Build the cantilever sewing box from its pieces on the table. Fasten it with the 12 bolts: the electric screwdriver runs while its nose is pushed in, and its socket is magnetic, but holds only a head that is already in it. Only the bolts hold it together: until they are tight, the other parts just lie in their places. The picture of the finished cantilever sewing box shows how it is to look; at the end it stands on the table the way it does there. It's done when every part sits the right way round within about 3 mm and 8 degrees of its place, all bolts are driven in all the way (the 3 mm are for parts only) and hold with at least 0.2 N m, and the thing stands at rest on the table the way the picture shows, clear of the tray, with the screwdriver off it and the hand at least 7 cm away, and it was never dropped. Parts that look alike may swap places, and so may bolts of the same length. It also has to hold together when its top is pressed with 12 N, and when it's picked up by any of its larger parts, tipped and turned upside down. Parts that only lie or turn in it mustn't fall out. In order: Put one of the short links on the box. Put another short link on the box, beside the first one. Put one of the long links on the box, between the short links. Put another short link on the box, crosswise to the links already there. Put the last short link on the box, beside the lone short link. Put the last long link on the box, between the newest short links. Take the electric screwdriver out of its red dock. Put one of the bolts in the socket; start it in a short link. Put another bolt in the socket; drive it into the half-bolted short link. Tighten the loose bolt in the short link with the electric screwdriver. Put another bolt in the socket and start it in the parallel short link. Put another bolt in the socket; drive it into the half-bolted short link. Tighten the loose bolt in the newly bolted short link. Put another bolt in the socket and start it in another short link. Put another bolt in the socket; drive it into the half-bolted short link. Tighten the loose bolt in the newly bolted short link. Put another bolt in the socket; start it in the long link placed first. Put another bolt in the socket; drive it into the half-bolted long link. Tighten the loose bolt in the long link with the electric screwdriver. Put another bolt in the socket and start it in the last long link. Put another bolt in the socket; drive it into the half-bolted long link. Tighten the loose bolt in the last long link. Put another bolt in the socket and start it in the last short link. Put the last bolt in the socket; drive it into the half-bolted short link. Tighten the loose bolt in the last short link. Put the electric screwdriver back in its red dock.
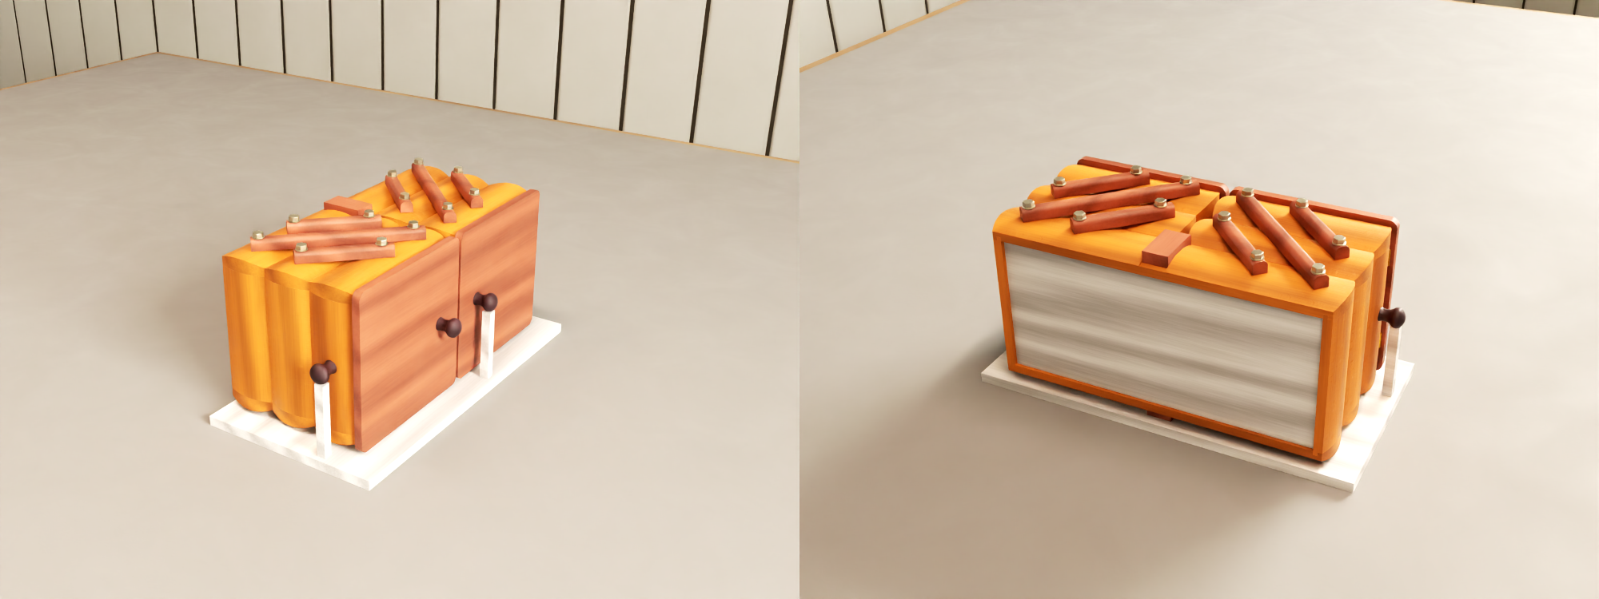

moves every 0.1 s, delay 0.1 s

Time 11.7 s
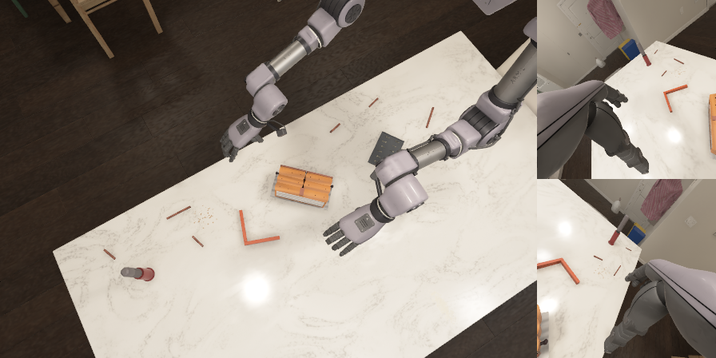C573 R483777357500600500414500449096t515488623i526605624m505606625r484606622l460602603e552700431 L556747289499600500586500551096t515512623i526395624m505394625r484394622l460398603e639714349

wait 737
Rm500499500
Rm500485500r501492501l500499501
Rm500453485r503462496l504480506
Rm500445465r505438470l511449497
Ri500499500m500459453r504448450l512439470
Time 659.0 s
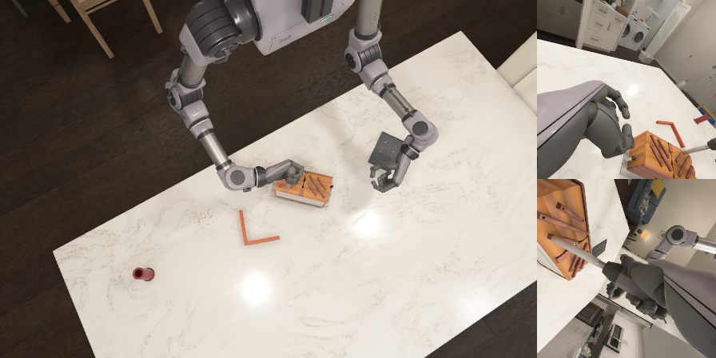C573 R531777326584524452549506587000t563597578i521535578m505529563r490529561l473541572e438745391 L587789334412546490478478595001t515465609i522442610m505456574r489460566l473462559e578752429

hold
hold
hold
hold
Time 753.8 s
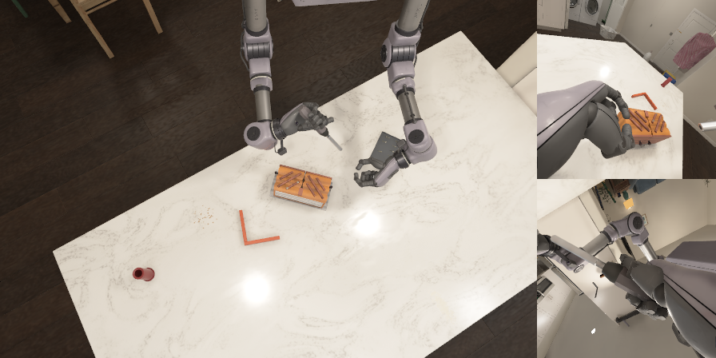C573 R546735360572451450556497583000t563597578i520534577m505529563r490529560l473540571e497753442 L574789343417546532523478595001t515465609i522442610m505456574r489460566l473462559e610752430

B496508485
hold
hold
hold
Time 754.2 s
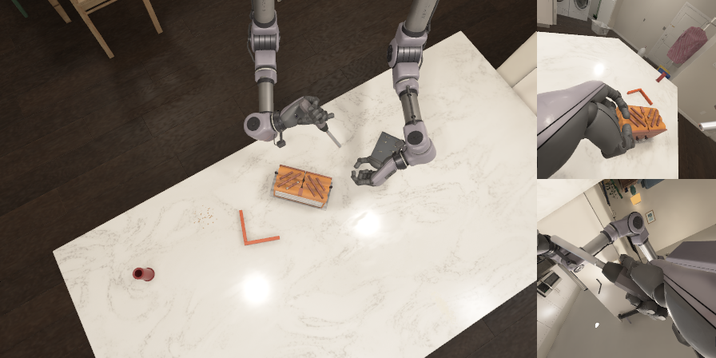C573 R545735361570451447559497581000t563597578i520534577m505529563r490529560l473540571e499753444 L572789343418546535527478594001t515465609i522442610m505456574r489460566l473462559e611752430

hold
hold
hold
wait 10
L501501502498502498500
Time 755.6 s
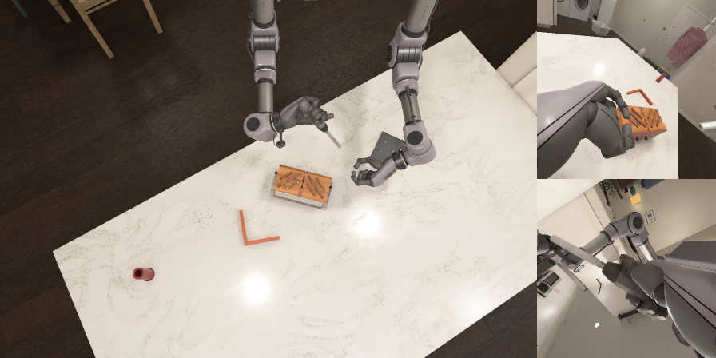C573 R545735361570451447559497581000t563597578i520534577m505529563r490529560l473540571e499753444 L572789344418546535527478594001t515465609i522442610m505456574r489460566l473462559e611752430

L503503504496505496500
L506506507493509493500
L508508509489514490500
L510510511487518488500
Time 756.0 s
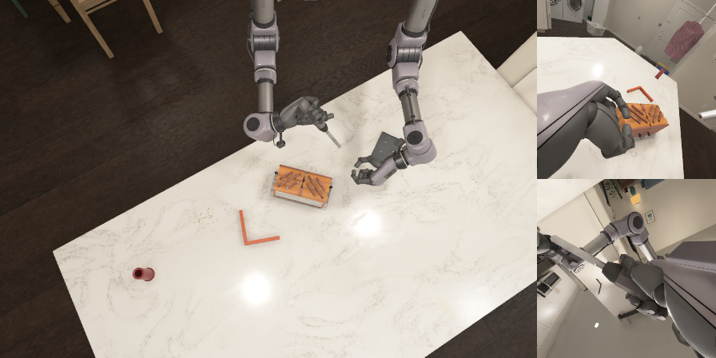C573 R545735361570451447559497581000t563597578i520534577m505529563r490529560l473540571e499753444 L574791346425555538534482592001t515465609i522442610m505456574r489460566l473462559e611752430

L510512513485521487500
L511512514485522487500
L511512515485522487500
L511512516486524488500
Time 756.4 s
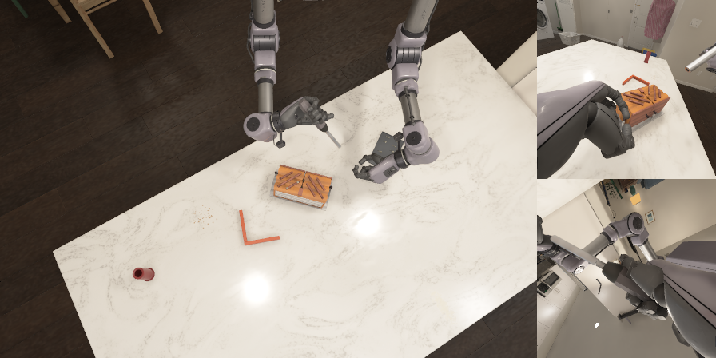C573 R545735361570451447559497581000t563597578i520534577m505529563r490529560l473540571e499753444 L579796351446573542555492583001t515465609i522442610m505456574r489460566l473462559e611751429

L511512517487525489500
L512512517488525490500
L512513518488526491500
L512513518489526492500
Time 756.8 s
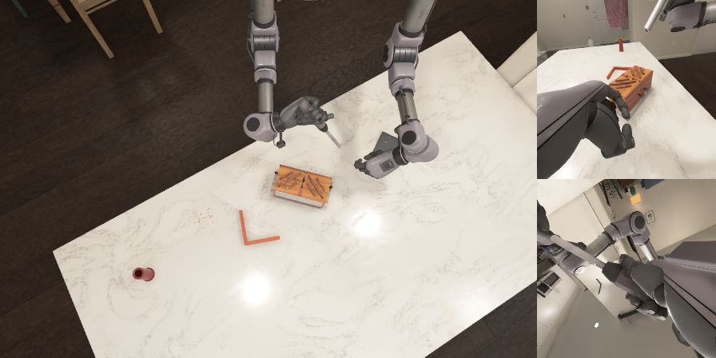C573 R545735361570451447559497581000t563597578i520534577m505529563r490529560l473540571e499753444 L586803359477589539582496557001t515465609i522442610m505456574r489460566l473462559e607752430

L512513517489527493500
L513514517490528494500
L513515517491529495500
L513515517492529496500
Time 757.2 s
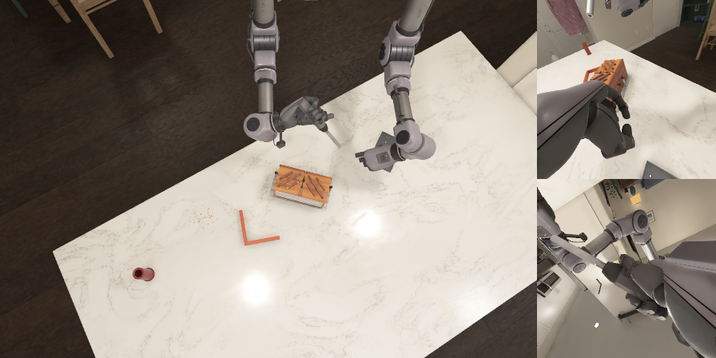C573 R545735361570451447559497581000t563597578i520534577m505529563r490529560l473540571e499753444 L591808365497595530596494528001t515465609i522442610m505456574r489460566l473462559e605752432

L512515517493529497500
L513514517493530498500
L514513517494530499500
L515513516495529500500
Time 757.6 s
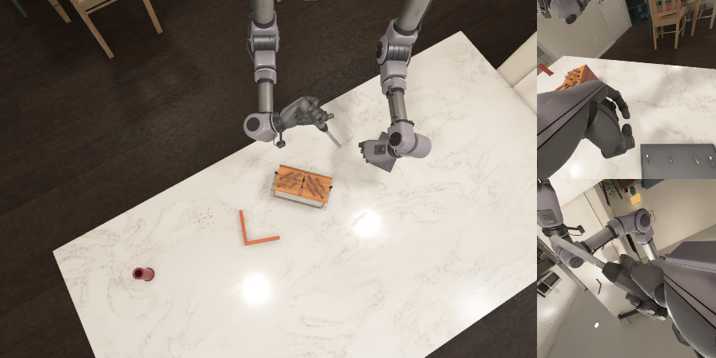C573 R545735361570451447559497581000t563597578i520534577m505529563r490529560l473540571e499753444 L598814372511598517599491487001t515465609i522442610m505456574r489460566l473462559e603752433

L515514517496530501500
L515514517497530502500
L515514517498530503500
L516514517499529504500
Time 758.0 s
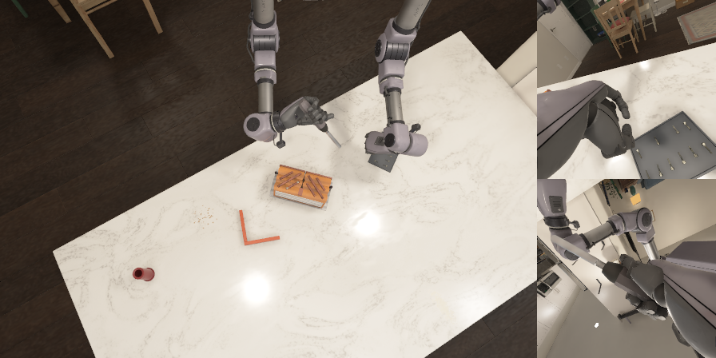C573 R545735361570451447559497581000t563597578i520534577m505529563r490529560l473540571e499753444 L604820378514599505585490447001t515465609i522442610m505456574r489460566l473462559e602752435

L515514517500529505500
L515514517500529506500
L515515517501528507500
L514515514501524506500
